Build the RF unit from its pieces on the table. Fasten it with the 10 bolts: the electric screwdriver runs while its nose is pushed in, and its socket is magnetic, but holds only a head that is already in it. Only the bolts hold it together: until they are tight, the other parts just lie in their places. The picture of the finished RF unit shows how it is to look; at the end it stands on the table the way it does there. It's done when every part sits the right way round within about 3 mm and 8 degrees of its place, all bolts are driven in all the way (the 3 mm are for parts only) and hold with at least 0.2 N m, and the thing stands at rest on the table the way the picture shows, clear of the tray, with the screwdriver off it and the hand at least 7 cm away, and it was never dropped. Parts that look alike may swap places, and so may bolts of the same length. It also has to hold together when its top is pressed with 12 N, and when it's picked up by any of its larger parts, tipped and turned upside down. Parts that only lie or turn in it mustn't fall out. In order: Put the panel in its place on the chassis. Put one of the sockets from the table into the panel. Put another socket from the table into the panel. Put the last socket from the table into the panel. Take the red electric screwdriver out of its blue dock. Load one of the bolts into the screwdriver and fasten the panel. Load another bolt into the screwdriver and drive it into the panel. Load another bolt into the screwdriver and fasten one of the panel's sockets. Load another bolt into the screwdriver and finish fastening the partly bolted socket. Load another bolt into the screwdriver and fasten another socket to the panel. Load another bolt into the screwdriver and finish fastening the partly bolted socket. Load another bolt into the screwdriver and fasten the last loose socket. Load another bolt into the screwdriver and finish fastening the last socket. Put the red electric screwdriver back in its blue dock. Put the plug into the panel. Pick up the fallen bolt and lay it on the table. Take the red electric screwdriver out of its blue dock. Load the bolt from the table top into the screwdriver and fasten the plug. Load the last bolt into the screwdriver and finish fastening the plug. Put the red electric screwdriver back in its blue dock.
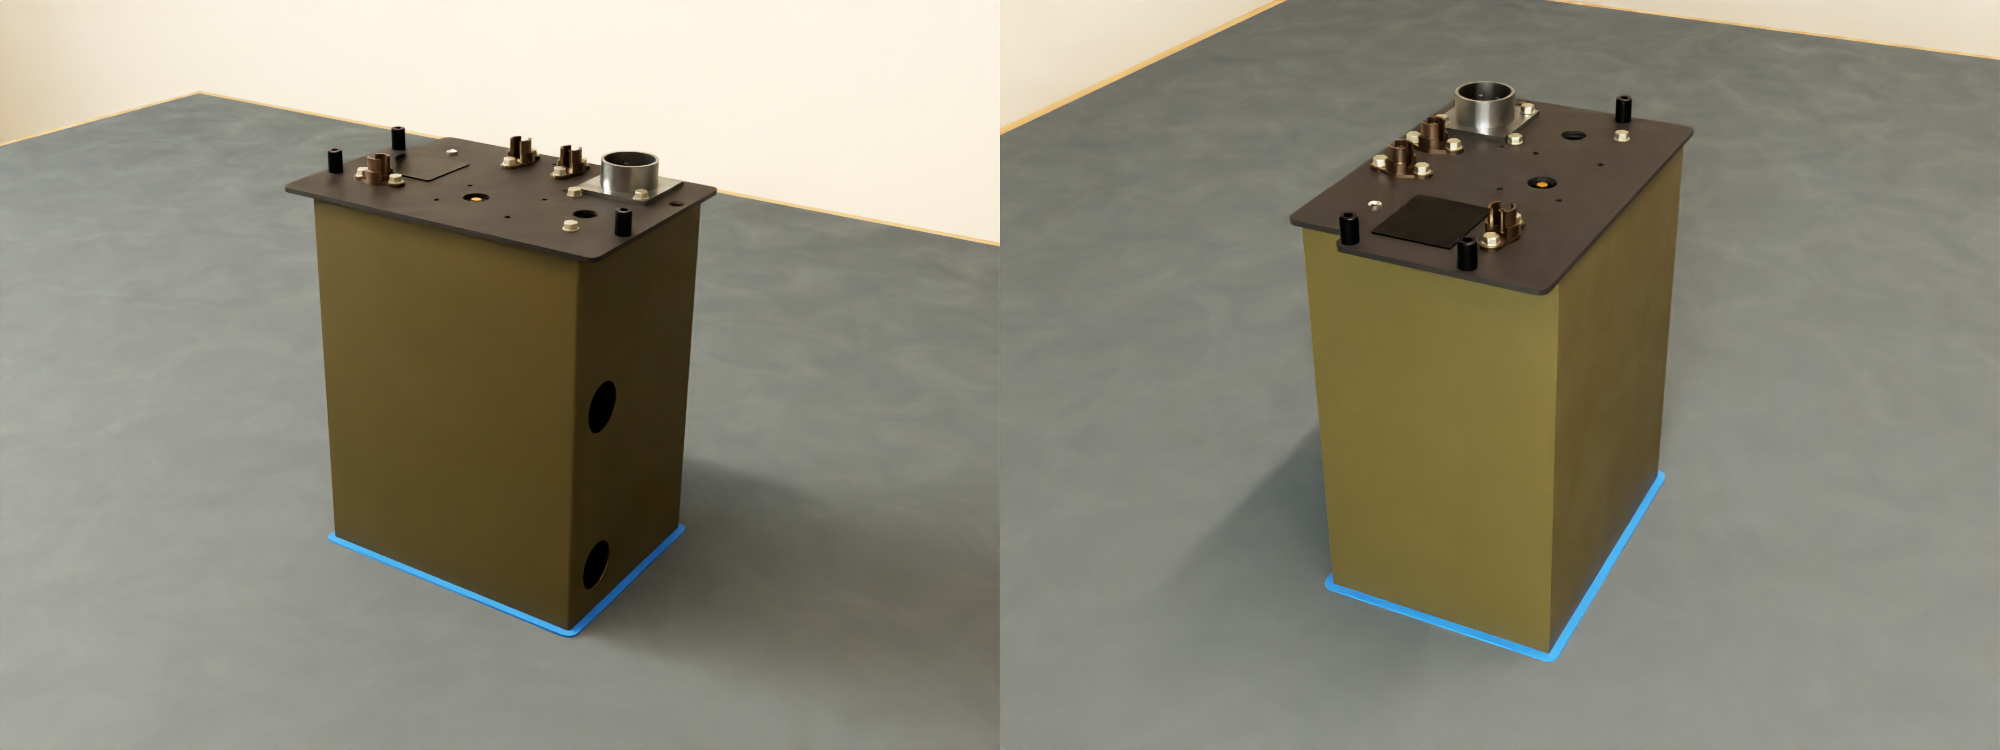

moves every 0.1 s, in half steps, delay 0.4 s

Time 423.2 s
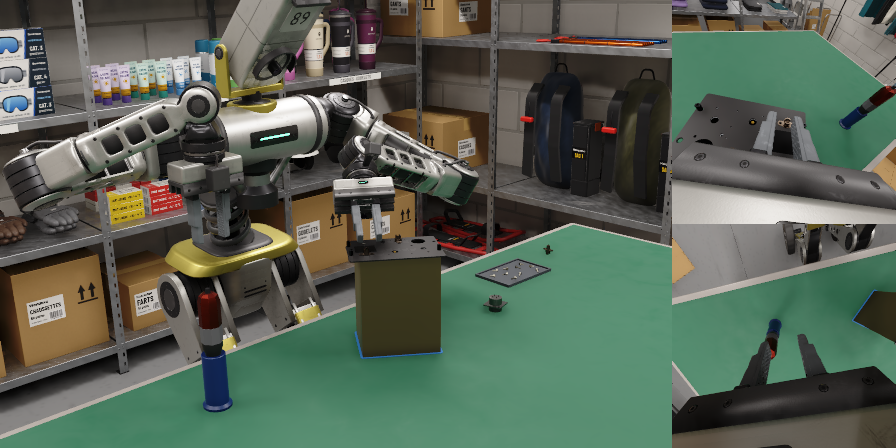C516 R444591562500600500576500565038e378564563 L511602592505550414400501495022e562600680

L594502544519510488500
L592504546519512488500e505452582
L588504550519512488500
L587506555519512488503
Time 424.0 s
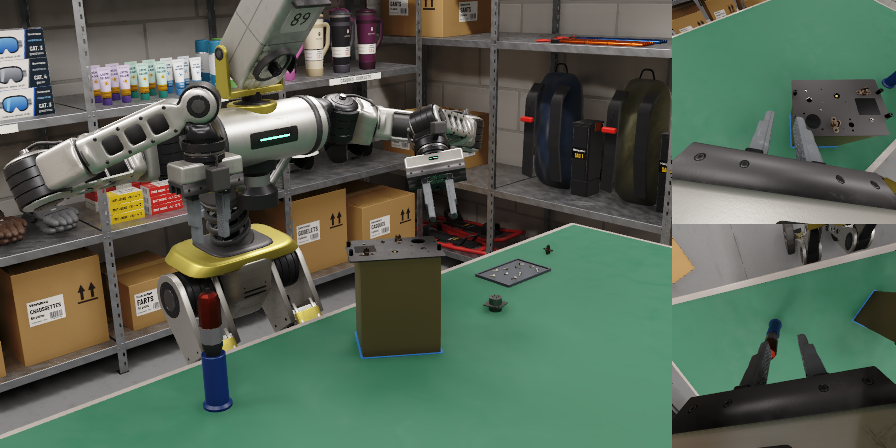C516 R444591562500600500576500565038e378564563 L547600609504569427402518511028e570580714

L574520566519514490500
L570518568521516490500
L569520573521516490500
L569522575519516492504
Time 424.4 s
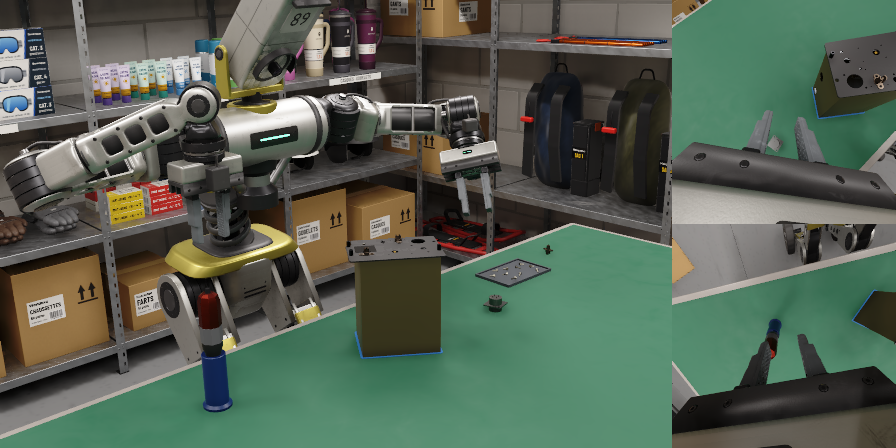C516 R444590562500600500576500565038e378564563 L565602622503578438406523524033e568575727

L571522576519516492500
L571522576519516494500
L567524577519516494500
L565526577519516494500
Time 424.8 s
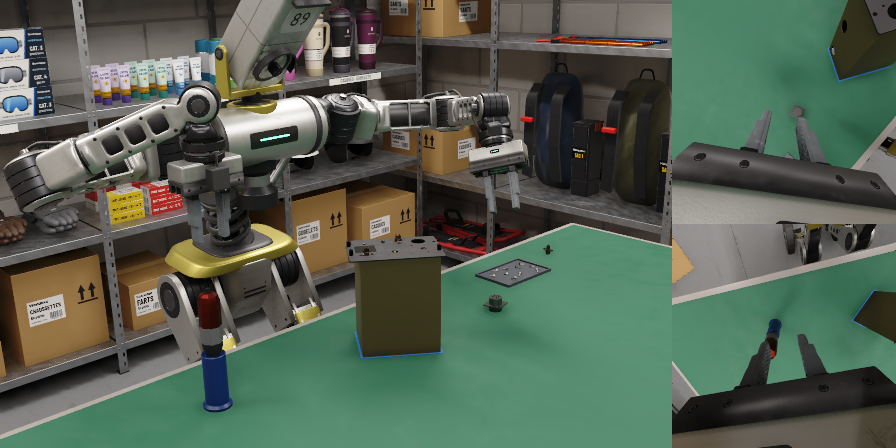C516 R444590562500600500576500565038e378564563 L581606637503586449411525538035e564572734

L559528580519516494500
L554528584519516494500
L550530587518516496500
L546532585518516496500
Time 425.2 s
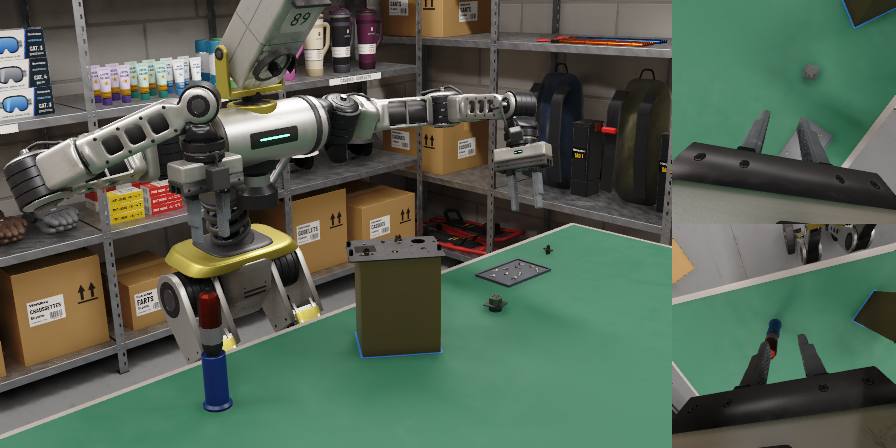C516 R444591562500600500576500565038e378564563 L596611654502592461418523552039e562571738

L544534586518516496500
L540534586518516498500
L536536586516516498500
L534538589516516498500
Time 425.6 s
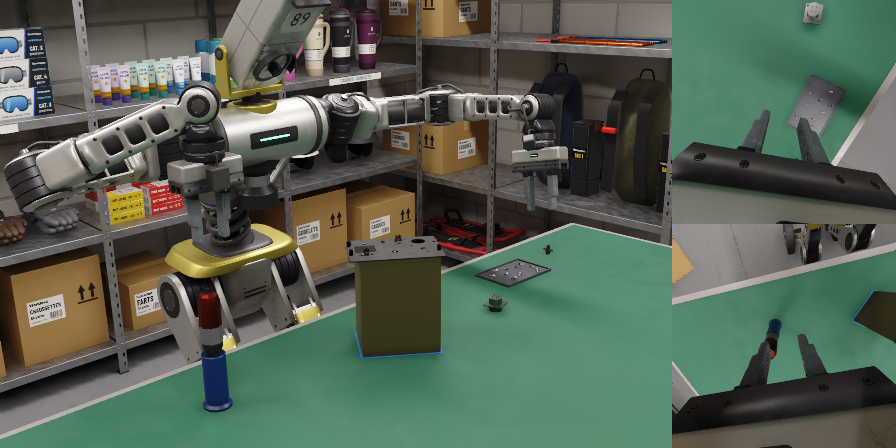C516 R444591562500600500576500565038e378564563 L606616669501596473424519563039e561570741

L534538587516514498500
L533536581514512498500
L528532567512512499500
L520524554510510501500
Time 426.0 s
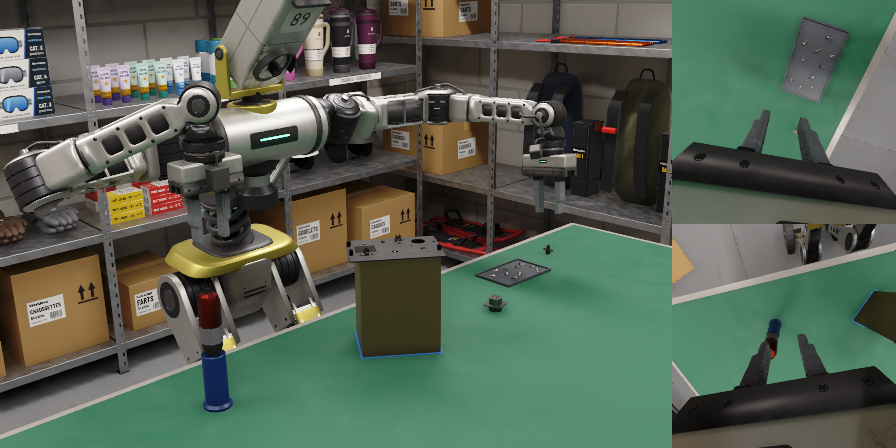C516 R444591562500600500576500565038e378564563 L616625690500599486434511575039e560569743

L512516537508506501500
L507510523
L503504510
hold
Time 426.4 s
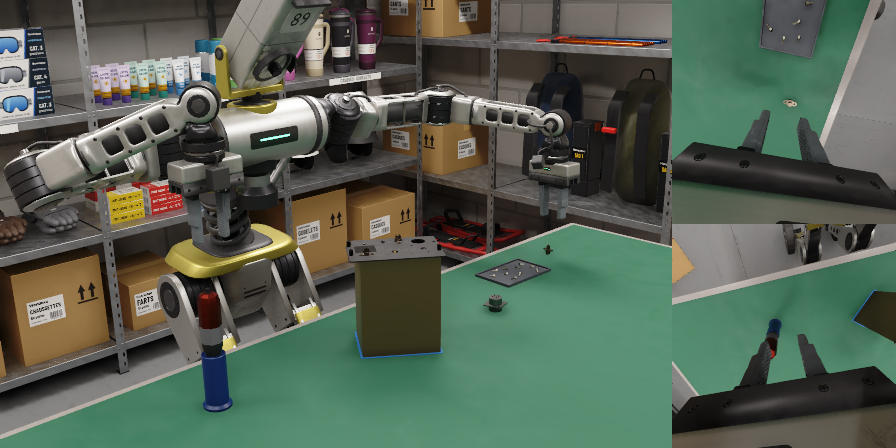C516 R444590562500600500576500565038e378564563 L623632708500600496442503581039e559570743

hold
hold
hold
hold
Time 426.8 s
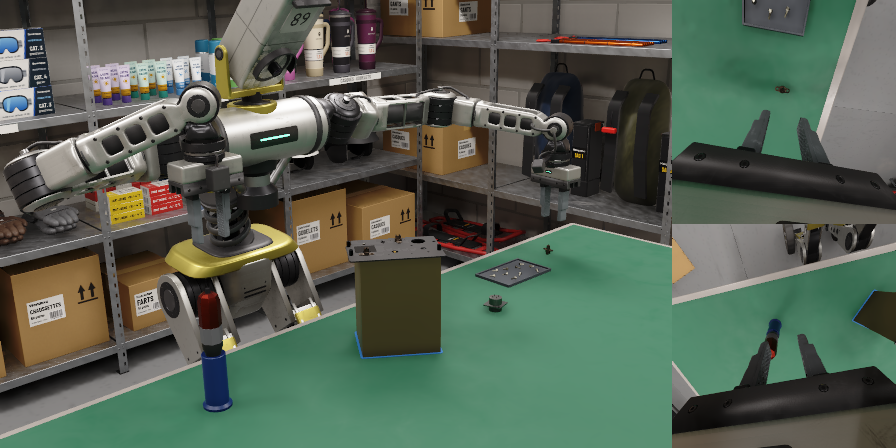C516 R444590562500600500576500565038e378564563 L625635713500600500444500583039e560571742

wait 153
L500502498500500500475
L497506494
L493512491
L488520487500498500500
L486526483500496500500
L486530483500494500500
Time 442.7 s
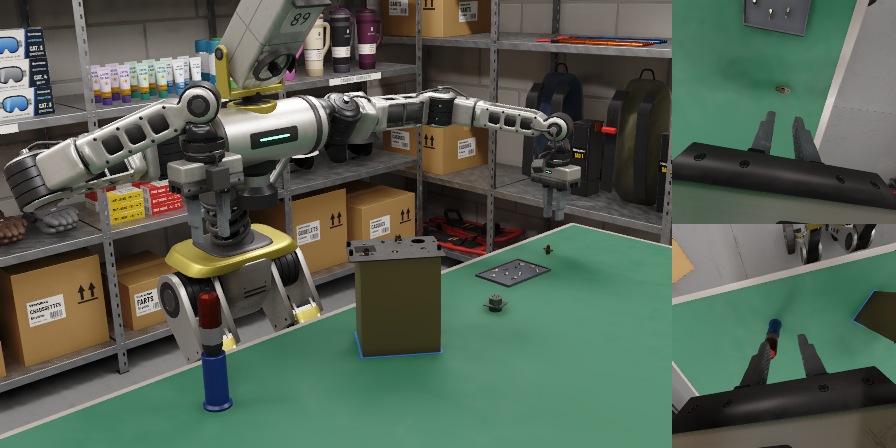C516 R444590562500600500576500565038e378564563 L625635713500600500444500583025e560571742

L488532485
L491528489500498500500
L495520493
L500512496
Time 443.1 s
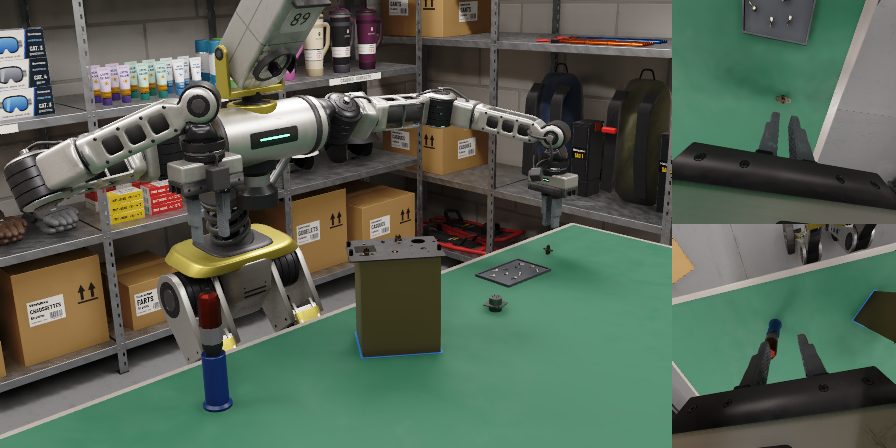C516 R444590562500600500576500565038e378564563 L623639710500600500443500582014e560571742

L500506500
hold
hold
L500500500
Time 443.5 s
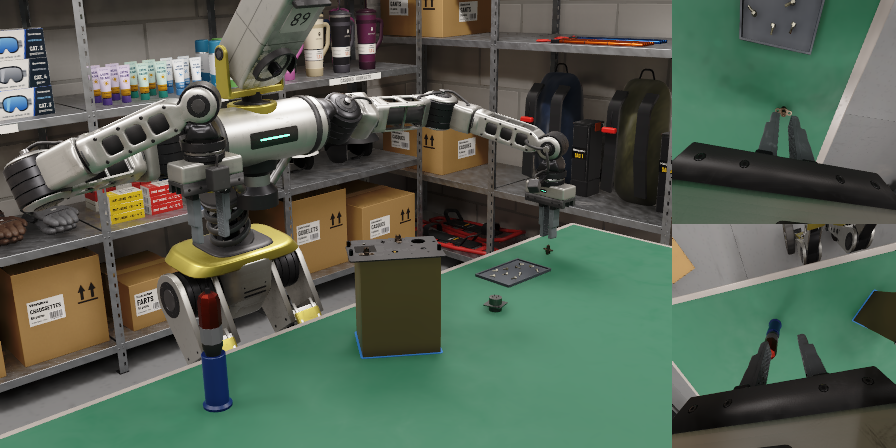C516 R444590562500600500576500565038e378564563 L621644708500600500441500581014e560572742

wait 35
L500504500
L500510500
L500518502500502500500
L500524502
L500524500502502500500
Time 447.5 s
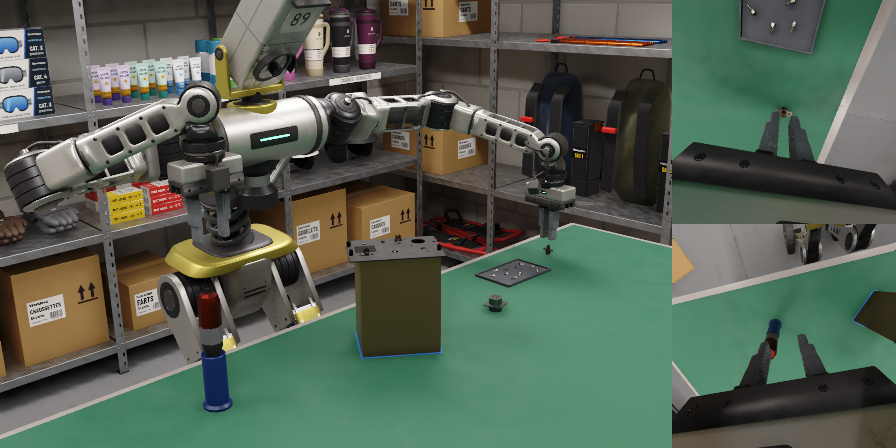C516 R444590562500600500576500565038e378564563 L621645708500600500441500581014e560572742

L500520498
L500514498
L500508500e502492498
L500504502
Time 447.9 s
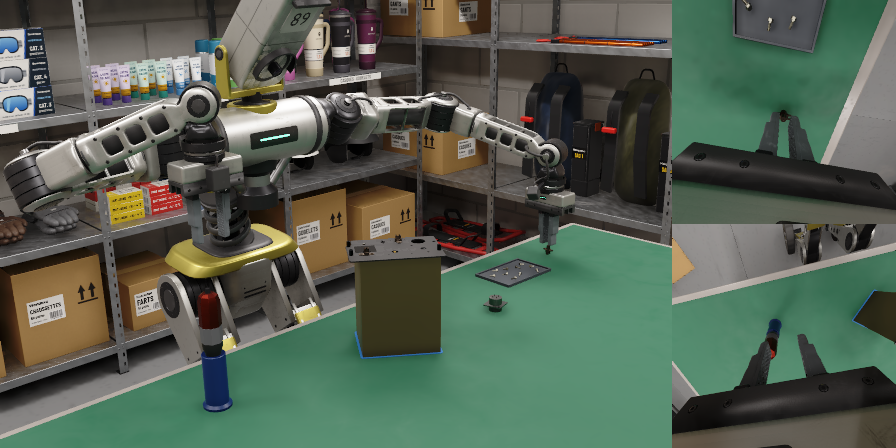C516 R444590562500600500576500565038e378564563 L621649708500600500442500581014e560573741

hold
hold
L500500500500500500486
hold
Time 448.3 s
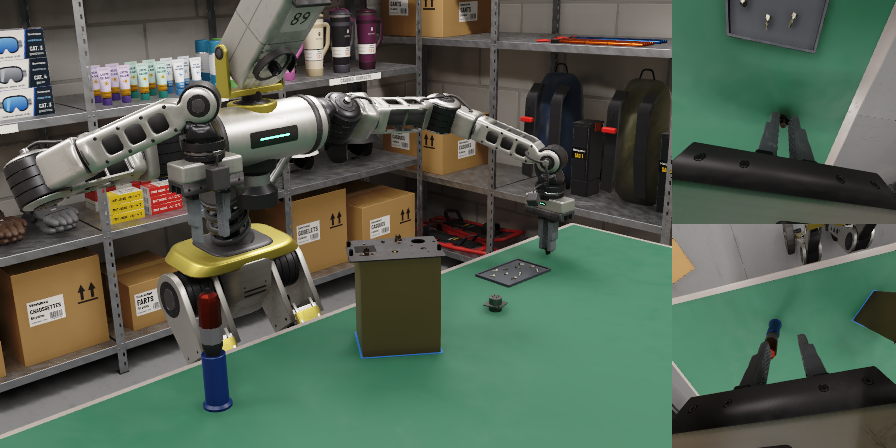C516 R444590562500600500576500565038e378564563 L621652708500600501443499582014e561574740

hold
hold
hold
hold
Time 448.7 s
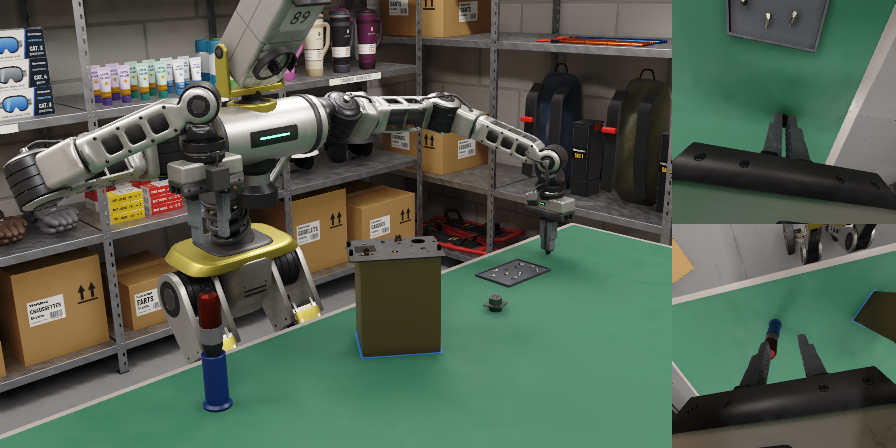C516 R444591562500600500576500565038e378563563 L621652708500600501443499582007e561574740

hold
hold
hold
hold
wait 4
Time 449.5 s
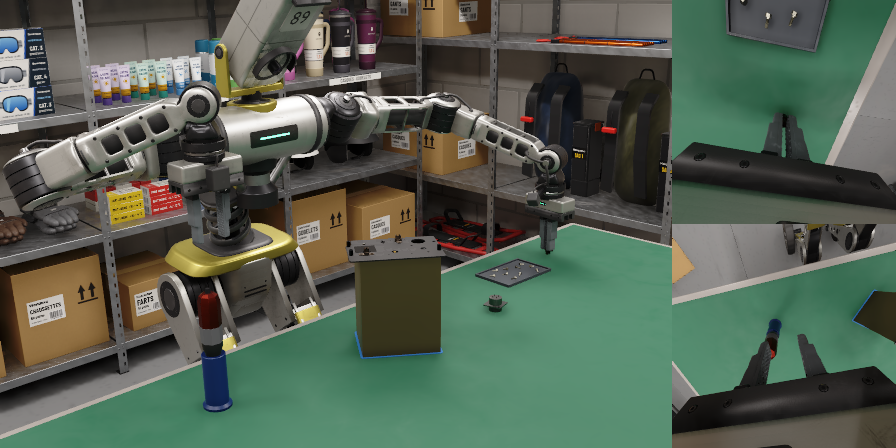C516 R444590562500600500576500565038e378563563 L621652708500600501442499582007e561574740

hold
hold
hold
hold
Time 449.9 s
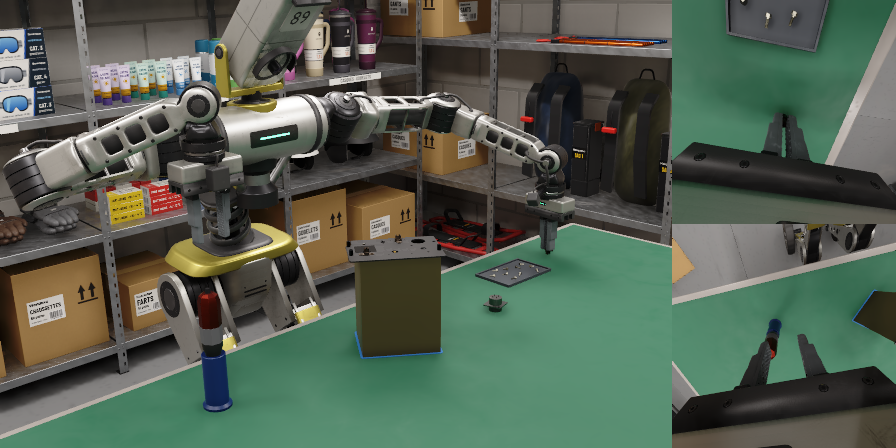C516 R444590562500600500576500565038e378563563 L621652708500600501442499582007e561574740

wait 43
R504500504502502498494 L498498500
R511498511506506495500 L498492498
R521498522511514491494 L498484496498500500500
R536496534516522484500 L495478493
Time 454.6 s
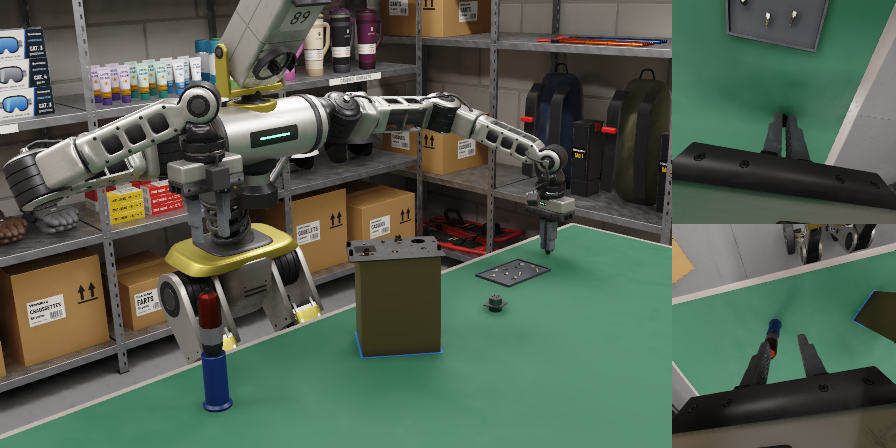C516 R444590562500600500576500565038e378563563 L621652708500600501442499582007e561574740

R552494546524532479494 L485472488494502505500
R565494557533540476500 L471466479491504511500
R576492566541544473496 L460464468486504516500
R585490571547546472500 L444464454482506520500
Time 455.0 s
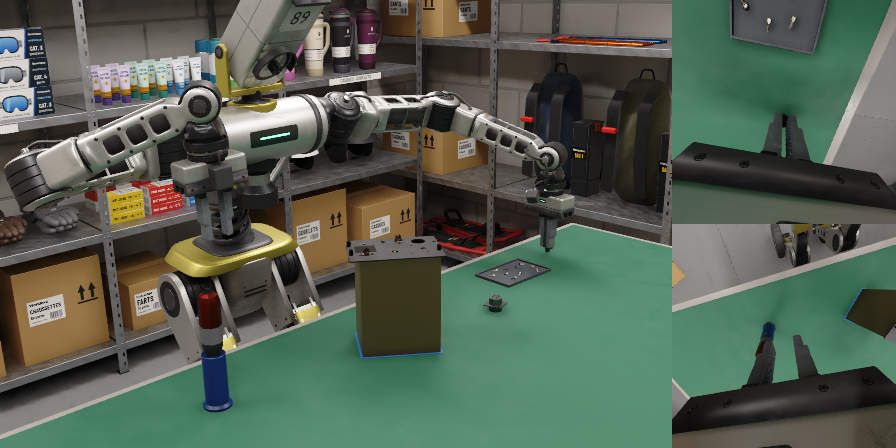C516 R448590566505600505581493559026e378563563 L621650708500600500442500582007e561573741

R587486575552546476500 L433464445479506525500
R587482577554546478500 L425464440475506527500
R585480575556542481500 L419464439473508529500
R580482569556538483500 L418466435471508529500
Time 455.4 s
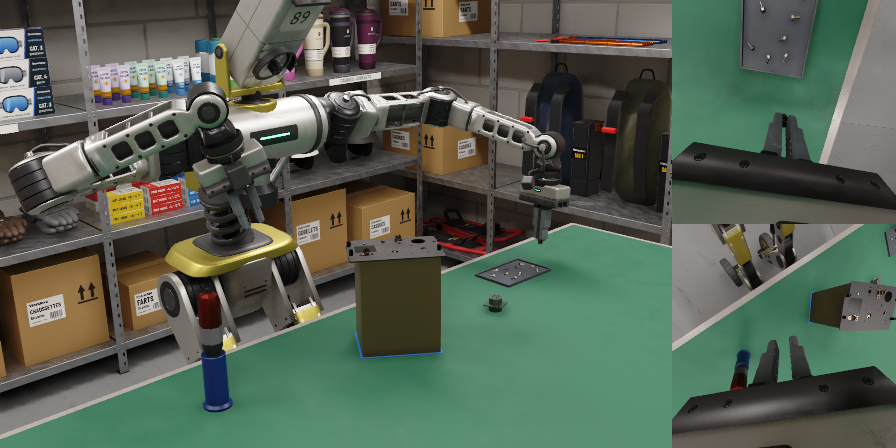C516 R463589578527593525590466527016e380565562 L614643702491599493444501583007e559570743

R576488562553532486500 L420466431471508529500
R567492555545524489500 L420466431471508529500
R551496544533516492500e523512491 L422466432471508529500
R536500530521512494500 L424468432469506528500
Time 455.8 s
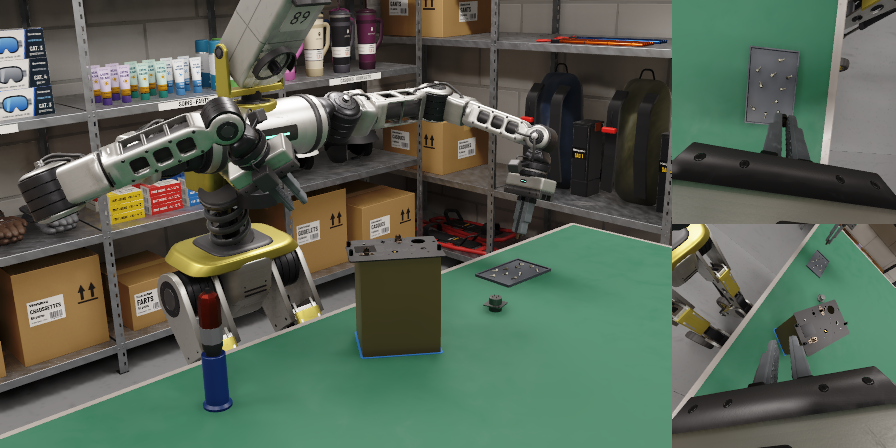C516 R481585594551573546586452481016e384568560 L597635689472593476448506585007e558568746

R522504518512506497500 L422468432469506528500
R511504509506502497500 L418466435469506528500
R506502503 L418464433469504528500
L418462433469504526500
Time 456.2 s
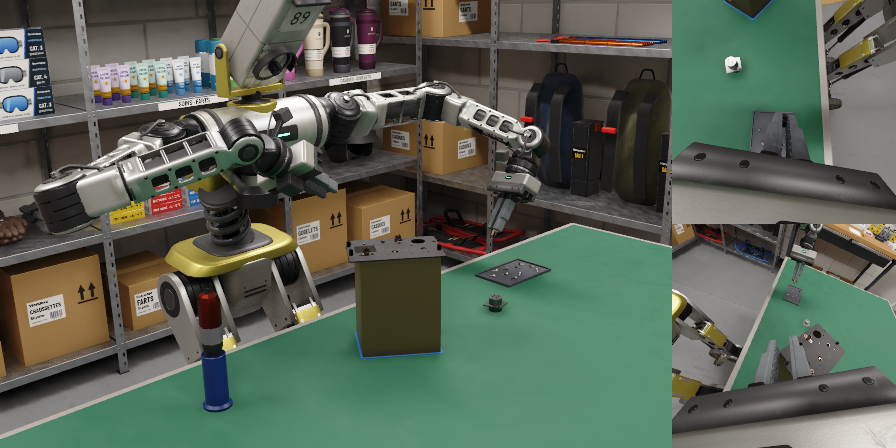C516 R494583605564554555577456454016e390572558 L580628674451578460451514586007e557567746

L418460435469504526500
L420460437469504526500
L424460436469502526500
L426460436469502526500
